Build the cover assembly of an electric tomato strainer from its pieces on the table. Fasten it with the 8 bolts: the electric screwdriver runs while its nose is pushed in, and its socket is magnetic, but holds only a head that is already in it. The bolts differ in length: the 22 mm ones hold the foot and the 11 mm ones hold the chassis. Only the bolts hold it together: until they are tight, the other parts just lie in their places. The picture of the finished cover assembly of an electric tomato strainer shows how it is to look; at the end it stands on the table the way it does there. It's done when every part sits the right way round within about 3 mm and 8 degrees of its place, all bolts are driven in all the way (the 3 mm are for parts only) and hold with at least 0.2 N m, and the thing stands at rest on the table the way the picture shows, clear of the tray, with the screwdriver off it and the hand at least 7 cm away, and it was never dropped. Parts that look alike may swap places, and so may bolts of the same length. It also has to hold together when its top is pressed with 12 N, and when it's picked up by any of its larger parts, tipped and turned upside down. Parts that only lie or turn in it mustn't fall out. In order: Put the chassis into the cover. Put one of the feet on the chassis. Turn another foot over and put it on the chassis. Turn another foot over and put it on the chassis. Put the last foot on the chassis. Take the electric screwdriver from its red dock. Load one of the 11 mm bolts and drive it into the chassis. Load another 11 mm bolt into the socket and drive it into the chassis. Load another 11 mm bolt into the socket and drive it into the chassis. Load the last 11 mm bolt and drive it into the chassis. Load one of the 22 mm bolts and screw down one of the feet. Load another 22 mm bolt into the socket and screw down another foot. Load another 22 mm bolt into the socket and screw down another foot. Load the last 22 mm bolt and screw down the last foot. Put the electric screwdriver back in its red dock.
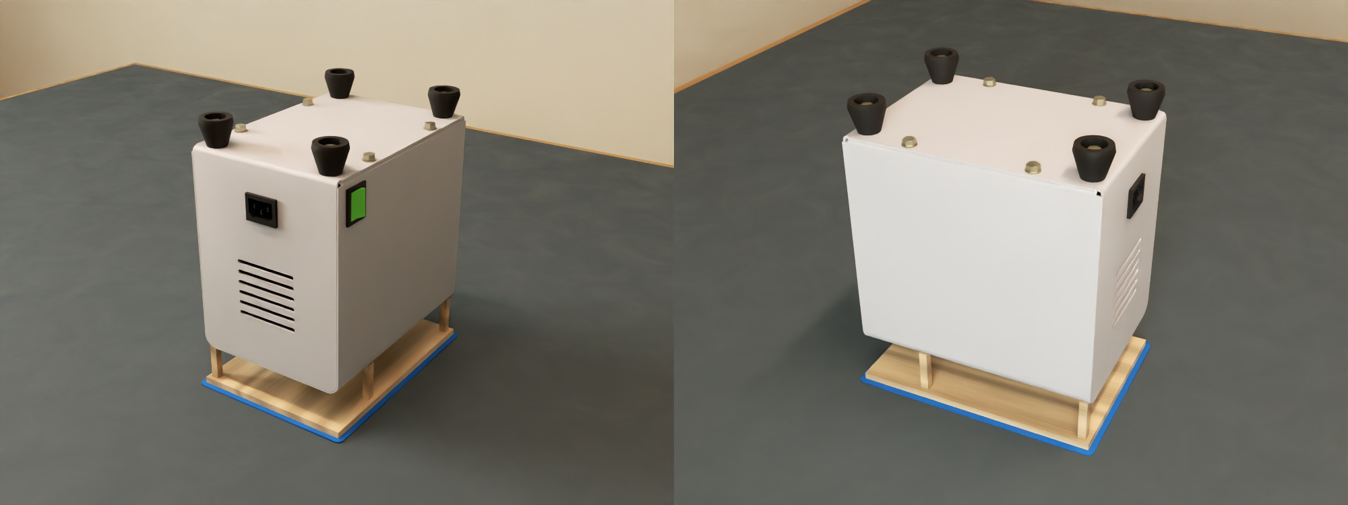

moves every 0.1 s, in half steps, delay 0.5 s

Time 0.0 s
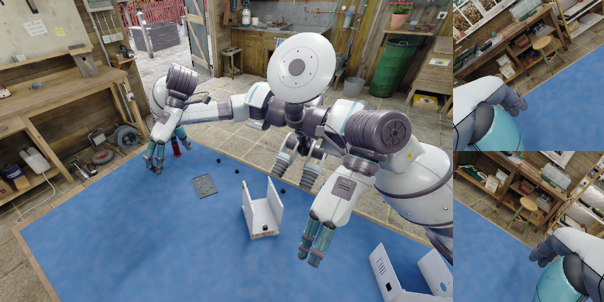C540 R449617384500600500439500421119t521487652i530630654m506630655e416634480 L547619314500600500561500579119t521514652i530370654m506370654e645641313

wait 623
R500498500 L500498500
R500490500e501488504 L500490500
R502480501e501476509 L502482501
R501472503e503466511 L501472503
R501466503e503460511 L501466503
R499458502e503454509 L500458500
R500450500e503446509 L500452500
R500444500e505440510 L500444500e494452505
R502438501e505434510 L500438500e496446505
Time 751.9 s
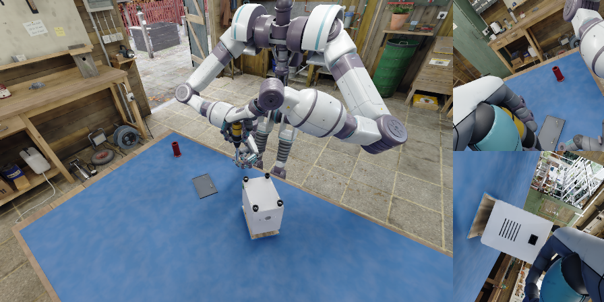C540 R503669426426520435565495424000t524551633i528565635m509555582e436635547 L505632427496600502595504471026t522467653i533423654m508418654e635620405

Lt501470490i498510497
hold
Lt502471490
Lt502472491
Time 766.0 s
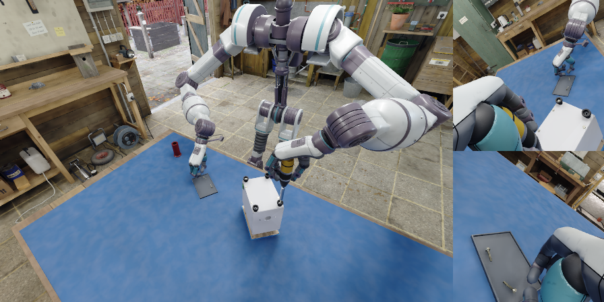C540 R454705449498600497450496413000t524544633i527573635m508554593e431631582 L541627367497600501595503470026t522467653i534423655m508418654e661602405

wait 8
Le497506501
L500496500
L499494502t500472491
hold
hold
hold
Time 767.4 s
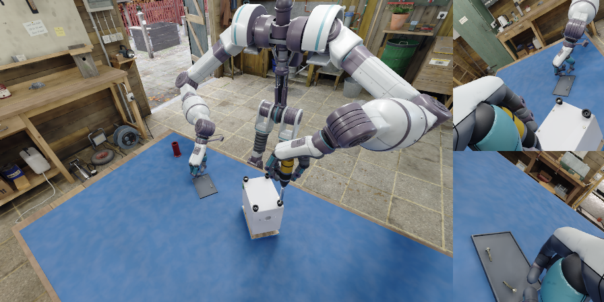C540 R454705449498600497450496413000t524544633i527573635m508554593e431631582 L541627367497600501595503470026t522467653i534423655m508418654e661602405

L502498501t500471491
L500500500
L500502500
L499502502
L499502502t500472491
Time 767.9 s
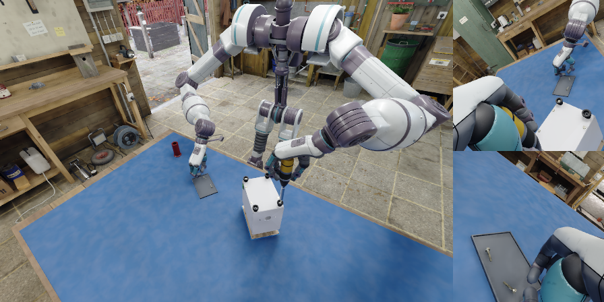C540 R454705449498600497450496413000t524544633i527573635m508554593e431631582 L541627367497600501595503470026t522467653i534423655m508418654e661602406

L500506500
L500498500
L500496500
Lt501472491
Lm500518492
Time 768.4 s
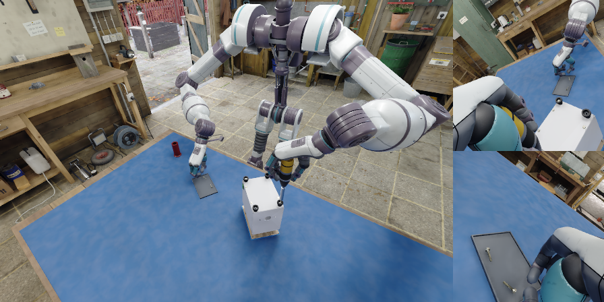C540 R454705449498600497450496413000t524544633i527573635m508554593e431631582 L541627367497600501595503470026t522467653i534423655m508418655e661603406

hold
hold
Lt501471491
hold
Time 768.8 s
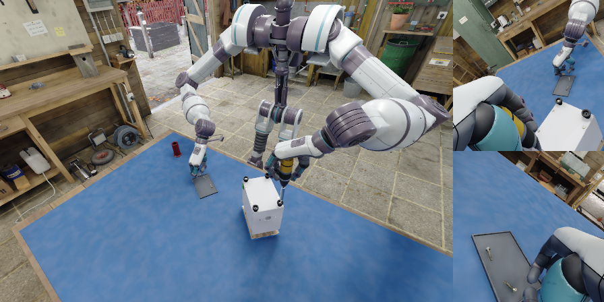C540 R455705450498600497450496413000t524544633i527573635m508554593e431631582 L541627367497600501595503470026t521467653i534423655m508418655e661603406

Li498511496
hold
hold
hold
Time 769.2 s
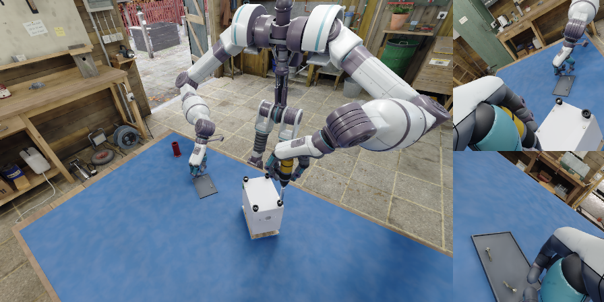C540 R454705449498600497450496413000t524544633i527573635m508554593e431631582 L541627367497600501595503470026t521467653i534423655m509418655e661603406

Lt502470490m499519492
Lt502469490
hold
hold
hold
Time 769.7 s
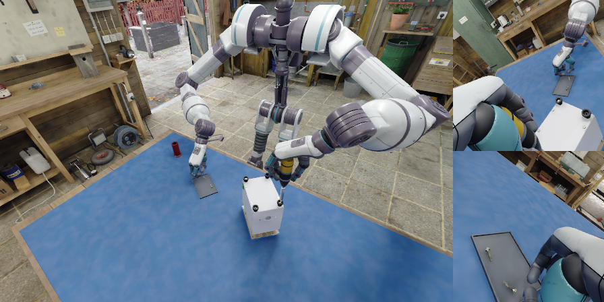C540 R454705449498600497450496413000t524544633i527573635m508554593e431631582 L541627367497600501595503470026t521467653i534423654m509418654e661603406

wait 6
Lt503470490
hold
hold
Lt502469490
hold
hold
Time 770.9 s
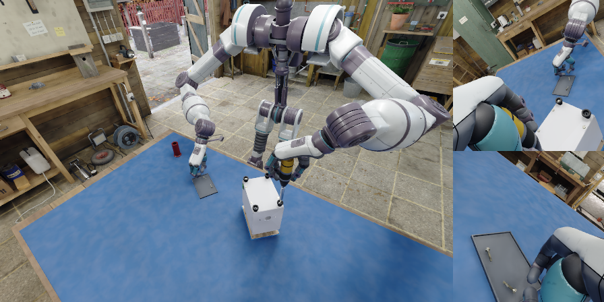C540 R454705449498600497450496413000t524544633i527573635m508554593e431631582 L541627367497600501595503470026t521467653i534423654m510418654e661603406

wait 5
Lt502470490
Lm498519492
hold
hold
Lt502469490
L500496500
L501494498m500519491
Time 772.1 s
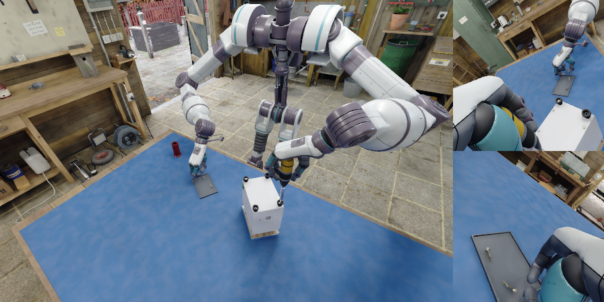C540 R454705449498600497450496413000t524544633i527573635m508554593e431631582 L541627367497600501595503470026t522467653i534423654m510418654e661603406

hold
hold
L500500500m499519492
hold
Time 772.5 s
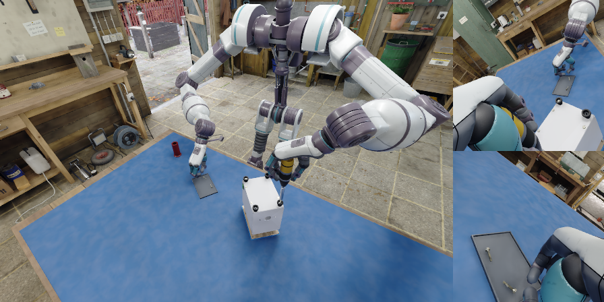C540 R454705449498600497450496413000t524544633i527573635m508554593e431631582 L541627367497600501595503470026t522467653i533423654m508418654e661603406

L499502502
L499504502
L497504501
L498502499
